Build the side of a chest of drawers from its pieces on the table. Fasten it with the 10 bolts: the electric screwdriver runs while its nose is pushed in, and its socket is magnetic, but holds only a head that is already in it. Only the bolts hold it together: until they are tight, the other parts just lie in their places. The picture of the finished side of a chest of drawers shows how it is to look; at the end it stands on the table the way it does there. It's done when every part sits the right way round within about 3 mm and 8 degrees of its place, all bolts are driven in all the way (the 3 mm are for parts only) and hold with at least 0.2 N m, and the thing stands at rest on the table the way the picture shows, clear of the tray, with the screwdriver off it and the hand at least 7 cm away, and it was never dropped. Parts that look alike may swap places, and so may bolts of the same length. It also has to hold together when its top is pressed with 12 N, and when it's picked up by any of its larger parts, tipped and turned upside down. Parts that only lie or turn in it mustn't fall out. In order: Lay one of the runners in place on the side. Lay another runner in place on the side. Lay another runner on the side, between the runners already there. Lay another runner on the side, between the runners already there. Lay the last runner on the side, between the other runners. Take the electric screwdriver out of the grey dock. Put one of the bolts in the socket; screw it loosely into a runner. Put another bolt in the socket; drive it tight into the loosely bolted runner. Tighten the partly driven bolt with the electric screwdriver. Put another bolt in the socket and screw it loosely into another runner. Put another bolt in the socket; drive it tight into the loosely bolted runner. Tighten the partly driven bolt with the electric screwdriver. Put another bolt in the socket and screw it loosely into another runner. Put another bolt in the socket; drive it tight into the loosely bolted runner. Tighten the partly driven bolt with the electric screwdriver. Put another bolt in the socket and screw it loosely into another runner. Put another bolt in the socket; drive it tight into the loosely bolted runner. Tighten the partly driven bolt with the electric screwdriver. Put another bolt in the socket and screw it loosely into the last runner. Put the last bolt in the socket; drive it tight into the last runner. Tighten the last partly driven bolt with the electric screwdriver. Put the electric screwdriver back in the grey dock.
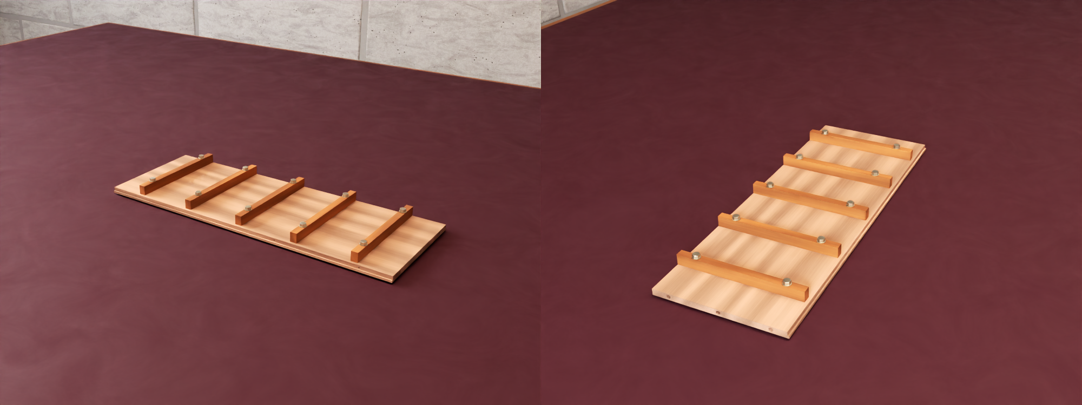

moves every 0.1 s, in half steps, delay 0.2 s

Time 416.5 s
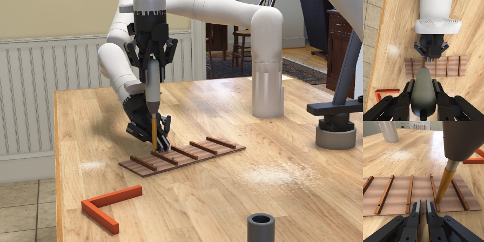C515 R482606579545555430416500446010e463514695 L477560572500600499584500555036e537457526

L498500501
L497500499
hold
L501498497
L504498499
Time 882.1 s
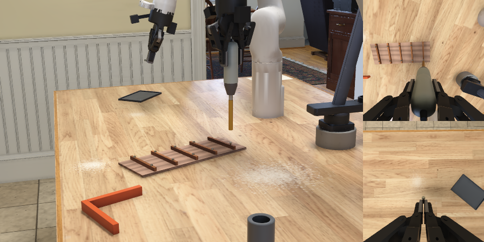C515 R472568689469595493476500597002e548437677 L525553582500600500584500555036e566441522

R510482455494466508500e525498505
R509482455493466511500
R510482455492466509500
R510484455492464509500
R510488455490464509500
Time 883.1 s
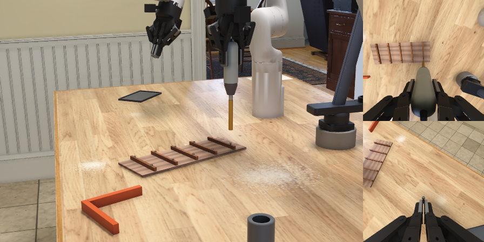C515 R478561665469586460421500562002e555436679 L525553582500600500584500555036e566441522

R510518455489464506500
R512518454489464504500
R512518454489464504500
R513518456490464503500
R512518454490464501500
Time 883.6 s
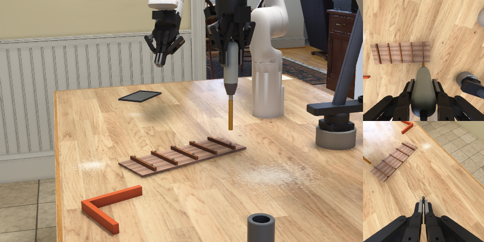C515 R481566652481580443405500532002e545440695 L525553582500600500584500555036e566441522

R512518454489464499500
R512518454487464500500
R514518453487464500500
R514518453489464499500
R512518454491464499500
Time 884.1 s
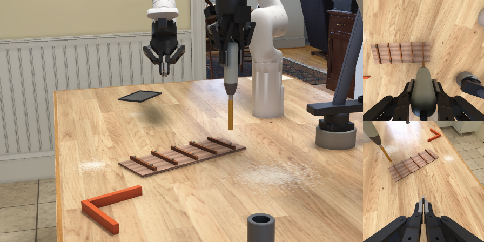C515 R484571641499574433400500502002e529449709 L525553582500600500584500555036e566441522

R513518456491464497500
R513518456491464497500
R513518456490464495500 L500498500500496500500
R513518456490464495500 L500496500500492500500
R513520456490464495500 L499494503500484500500
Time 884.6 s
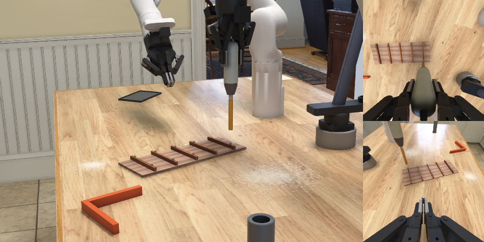C515 R487576628526567430406500465002e508462713 L525553582500600500584500555036e566441522

R515518455490464495500 L499492504500474500500
R513518456491464492500 L499490504500468500500
R512518458493464492500 L497490505500466500500
R514518458493464492500 L497490503500466500500
R514518458493464492500 L497490503500464500500
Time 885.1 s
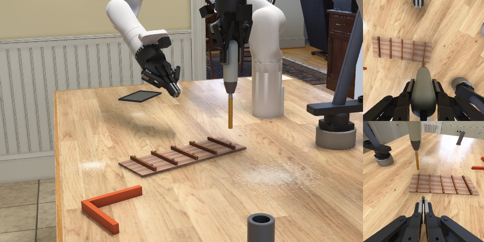C515 R491581616552558438423500436002e487477706 L525552583500600500572500569036e566441523

R513518456493464492500 L497490503500464500500
R513518456493464492500 L497488505500464500500
R513518456494464489500 L499490503500464500500
R513520456496464489500 L499490504500466500500
R513520456497464490500 L497490503500464500500
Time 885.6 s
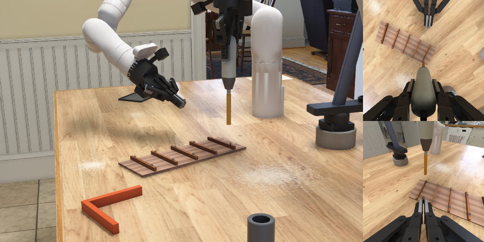C515 R494585605573550454446500416002e469494689 L524549583500600500548500588036e568441524

R514518458497464490500 L497490505500464500500
R514518458496464489500 L497490505500464500500
R514520458498464488500 L497490503500466500500
R519520460499466490500 L497490503500466500500
R527518466499470492500 L499490504500466500500
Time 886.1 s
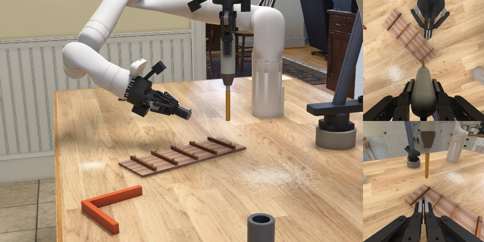C515 R498591593590540482481500402002e460513662 L524547584501600500512500599036e569441526

R545518477500478494500 L499490503498468501500
R561516488501488496500 L496492501498472501500
R564510496 L499498503500480500500
R557502500 L499504503500486500500
R540498502499500503500 L498506501500490500500
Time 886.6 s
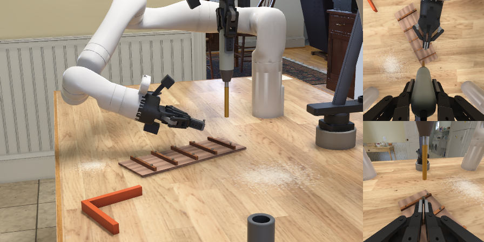C515 R508596585594533504504500400002e460525642 L523545584500600500482500598036e570441527

R523500501 L500504500
R511498501 L500502500500498500500
R503498501
L500498500
hold
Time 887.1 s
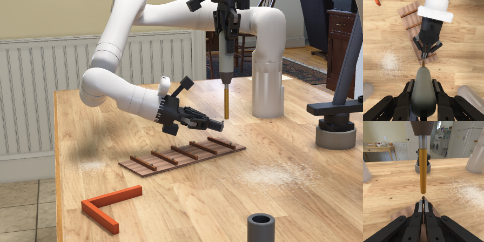C515 R518596585594533505505500400002e461522643 L523546585501600500474500596036e570441528

hold
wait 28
L497496499
L496496499
L494498500
L494500500
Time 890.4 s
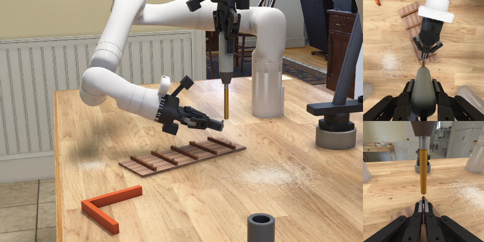C515 R517596585594534504505500400002e461522643 L523546585501600500474500596036e570441528

L496500499
L498500501
L500502500
hold
L500500500
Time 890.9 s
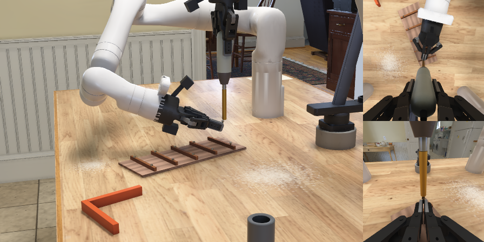C515 R517596585594534504505500400002e461522643 L522547585501600500474500596036e569442528

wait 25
L498498501
hold
L498500501
hold
hold
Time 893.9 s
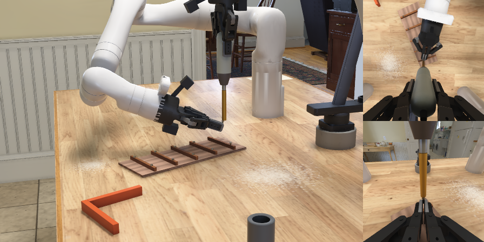C515 R517596585594534504505500400002e461522643 L521547585501600500474500596036e569442528

R500498500 L500500500
Re503496495
hold
hold
hold
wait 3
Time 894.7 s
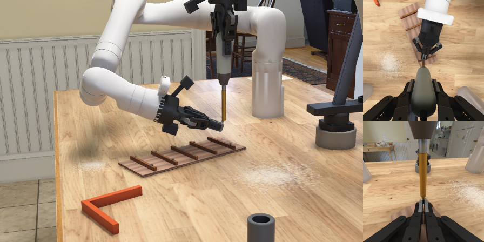C515 R517596585594534504505500400002e461521642 L521547585501600500474500596036e568442528

hold
R500498500499500498500
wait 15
L500498500
L497498499
L496498499
hold
L497500499
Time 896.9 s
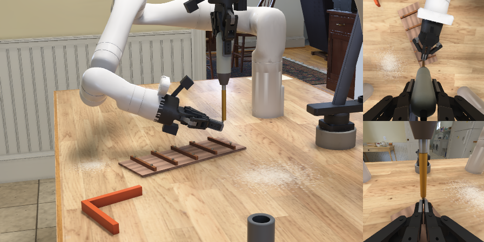C515 R517596585594533504505499400002e461521642 L521547585501600500474500597036e569442528

hold
hold
L500500500
hold
hold
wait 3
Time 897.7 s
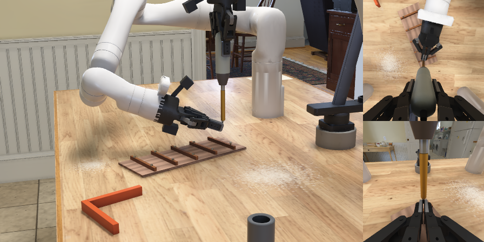C515 R517596585594533504505499400002e461521642 L521547584501600500474500596036e568442528

hold
hold
hold
hold
hold
hold
hold
hold
hold
hold
hold
hold
hold
hold
hold
hold
L500498500
hold
L500496500
L498498501
hold
L498500501
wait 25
L500500500500512500500
L500500500500526500500
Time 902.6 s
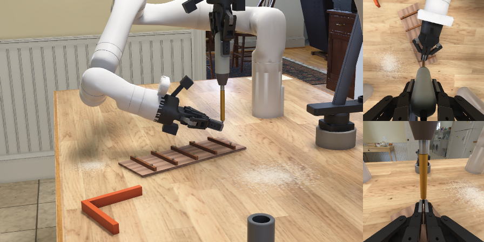C515 R517596585594533504505499400002e461521642 L521547584501600500474500596036e568442529

L502500499500532500500
L501498497500532500500
L499498498500532500500
L500500500500530500500
L500500500500530500500
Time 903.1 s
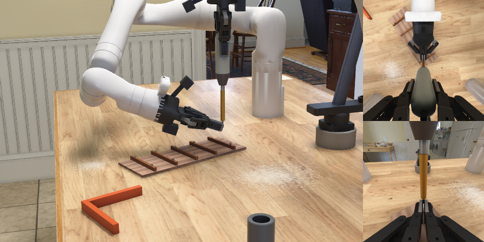C515 R517596585594533504505499400002e461521642 L520547584501600500498500600036e567442528

L500500500500532500500
L499500498500532500500
L500500500500532500500
L500498500500532500500
L500498500500532500500
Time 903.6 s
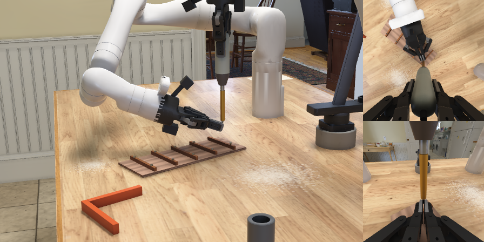C515 R517596585594533504505499400002e461521642 L520547585501600500528500596036e566442526

L499500498500530500500
L500500500501532502500
L500498500500532500500
L498498501500532500500
L500500500500530500500
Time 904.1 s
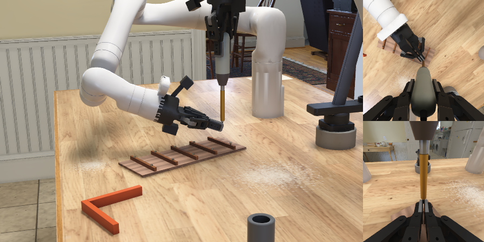C515 R517596585594533504505499400002e461521643 L520547585500600500553500585036e565442525

L500500500500530500500
L500500500500532500500
L497498499500532500500
L500498500500532500500
L500498500500528500500
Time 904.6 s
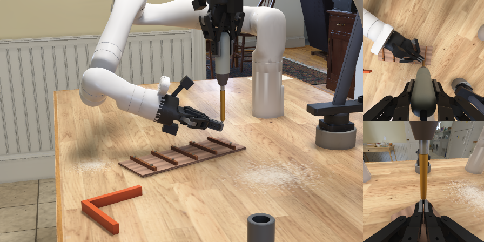C515 R517596585594533504505499400002e461521642 L520547585500600499577500563036e563443524

L500500500500512500500
L499500498500494500500
L500500500500490500500
hold
hold
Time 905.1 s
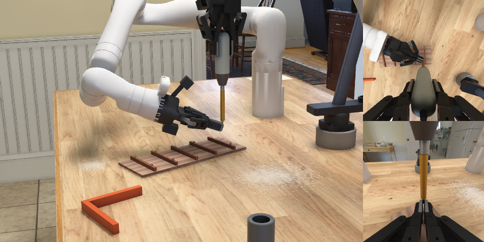C515 R517596585594533504505499400002e461521642 L520547585500600499584500554036e562443523

hold
hold
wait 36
L500500500500498500500
L500500500500488500500
L500498500500476500500
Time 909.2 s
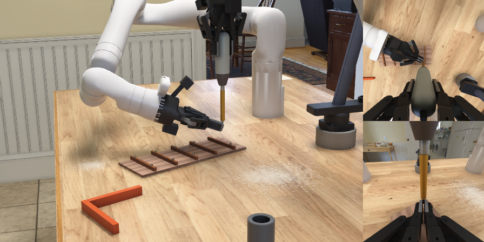C515 R517596585594533504505499400002e461521642 L520547585500600499584500555036e563443524

L500498500500470500500
L500498500501468502500
L500500500501468502500
L501500502500468500500
L500500500500468500500
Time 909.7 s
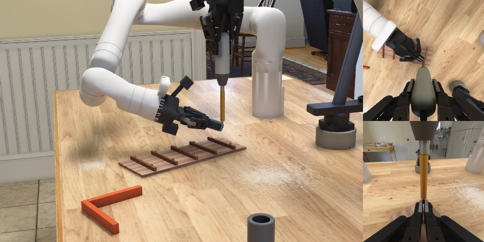C515 R517596585594533504505499400002e461521642 L520547585500600500568500573036e564442524

L500500500500468500500
L502498499500470500500
L500500500500470500500
L501500502500468500500
L501500502500468500500
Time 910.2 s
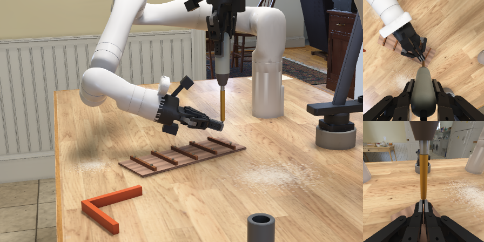C515 R517596585594533504505499400002e461521642 L520547585501600500543500590036e565442525

L500500500500468500500
L502500499500468500500
L500498500500468500500
L501500502500470500500
L500500500500470500500
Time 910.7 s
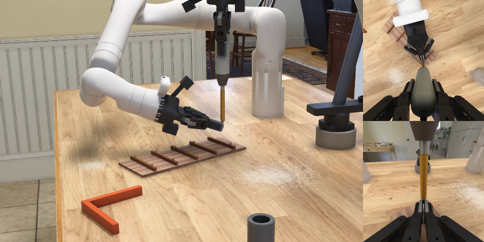C515 R517596585594533504505499400002e461521642 L520547584501600500514500599036e566442527

L500500500500468500500
L500498500500468500500
L500498500500468500500
L500500500500468500500
L500500500500472500500
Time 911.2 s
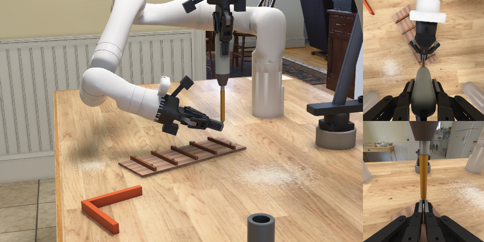C515 R517596585594533504505499400002e461521642 L521547584501600500484500599036e568442528

L500500500500488500500
L500500500500506500500
L500500500500510500500
hold
hold
